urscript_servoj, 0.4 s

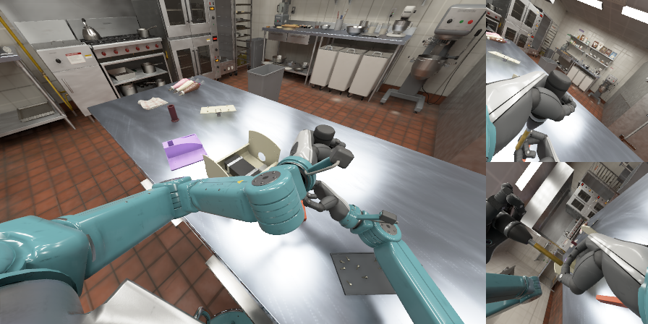R joints 31 25 -32 89 129 -52 3, 465 -16 158, -46 87 17, 88 47 2, 0, tips 19 41 106, 19 53 107, 7 44 64. L joints 61 10 -64 129 -14 -91 134, 502 -65 304, 56 -79 -25, -82 -57 -4, 0, tips 15 -44 122, 21 -47 125, 5 -42 122. Torso joints 231. Base. Head 21 45. Camera 177 30 527, 66 26 -70, 36 -93 0
servoj([0.5458, 0.4280, -0.5579, 1.5530, 2.2522, -0.9076, 0.0558]) # right
rq_move(255) # right
set_thumb([0.019, 0.041, 0.106]) # right
set_index([0.019, 0.053, 0.107]) # right
set_middle([0.007, 0.044, 0.064]) # right
servoj([1.0615, 0.1748, -1.1198, 2.2573, -0.2433, -1.5951, 2.3315]) # left
rq_move(255) # left
set_thumb([0.015, -0.044, 0.122]) # left
set_index([0.021, -0.047, 0.125]) # left
set_middle([0.005, -0.042, 0.122]) # left
set_torso([0.231])
set_base([0.000, 0.000, 0.0000])
set_head([0.3696, 0.7786])

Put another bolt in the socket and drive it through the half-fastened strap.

servoj([0.5453, 0.4290, -0.5577, 1.5560, 2.2520, -0.9064, 0.0570]) # right
set_thumb([0.019, 0.044, 0.105]) # right
set_index([0.020, 0.050, 0.105]) # right
set_middle([0.007, 0.044, 0.065]) # right
servoj([1.0741, 0.1736, -1.1319, 2.2600, -0.2383, -1.6100, 2.3396]) # left
set_thumb([0.028, -0.074, 0.104]) # left
set_index([0.017, -0.013, 0.101]) # left
set_middle([0.005, -0.035, 0.117]) # left
set_head([0.3676, 0.7788])
